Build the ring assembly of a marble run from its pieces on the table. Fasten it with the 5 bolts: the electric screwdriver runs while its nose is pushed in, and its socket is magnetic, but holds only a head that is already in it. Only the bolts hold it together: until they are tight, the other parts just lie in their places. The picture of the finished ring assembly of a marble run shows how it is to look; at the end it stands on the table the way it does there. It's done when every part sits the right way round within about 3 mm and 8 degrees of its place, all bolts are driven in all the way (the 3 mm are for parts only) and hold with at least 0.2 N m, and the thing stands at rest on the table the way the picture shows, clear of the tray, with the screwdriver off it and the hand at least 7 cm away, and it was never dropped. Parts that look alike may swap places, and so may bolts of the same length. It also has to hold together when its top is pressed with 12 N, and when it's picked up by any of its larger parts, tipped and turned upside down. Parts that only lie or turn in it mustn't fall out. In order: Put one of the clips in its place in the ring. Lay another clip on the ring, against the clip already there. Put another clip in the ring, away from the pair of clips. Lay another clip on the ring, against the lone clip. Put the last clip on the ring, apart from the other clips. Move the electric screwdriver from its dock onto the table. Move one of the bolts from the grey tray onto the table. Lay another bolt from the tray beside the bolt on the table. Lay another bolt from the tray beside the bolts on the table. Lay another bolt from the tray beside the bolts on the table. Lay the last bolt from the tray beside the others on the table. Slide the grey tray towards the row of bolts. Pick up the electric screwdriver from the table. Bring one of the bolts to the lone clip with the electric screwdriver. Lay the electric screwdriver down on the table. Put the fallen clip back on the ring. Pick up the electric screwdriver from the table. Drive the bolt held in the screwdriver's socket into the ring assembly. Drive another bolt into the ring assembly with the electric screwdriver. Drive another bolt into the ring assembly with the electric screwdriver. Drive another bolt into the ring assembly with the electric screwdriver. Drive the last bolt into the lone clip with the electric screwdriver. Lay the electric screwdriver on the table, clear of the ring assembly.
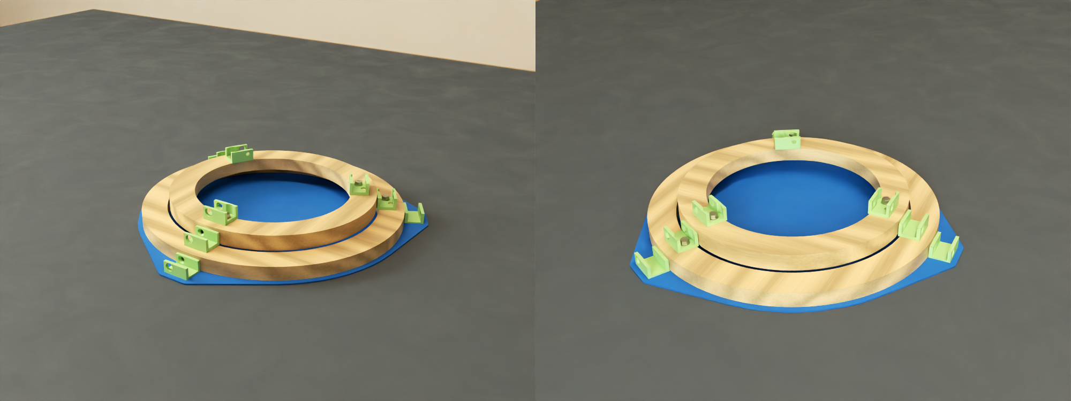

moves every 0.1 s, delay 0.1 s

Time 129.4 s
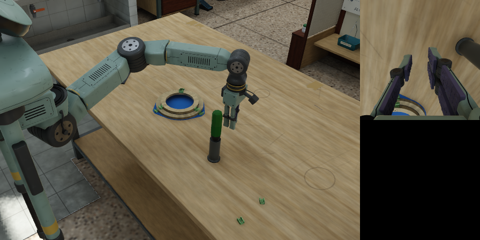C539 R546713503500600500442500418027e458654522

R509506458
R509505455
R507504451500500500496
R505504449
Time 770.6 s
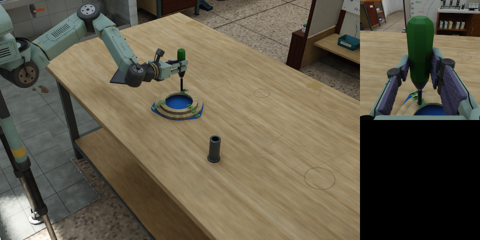C539 R497694580569519570571499430033e404655606

hold
R500503501
hold
hold
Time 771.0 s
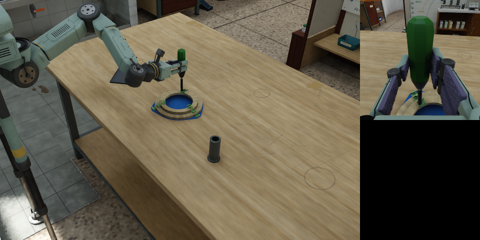C539 R498694580569520570571499430033e403655606

hold
hold
hold
hold
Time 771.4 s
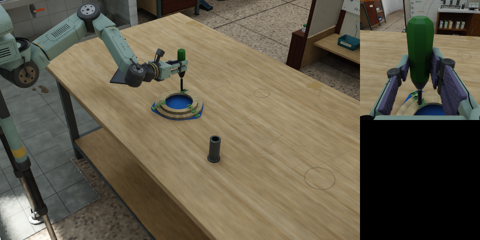C539 R498694580569520570571499430033e403655606

hold
hold
hold
hold
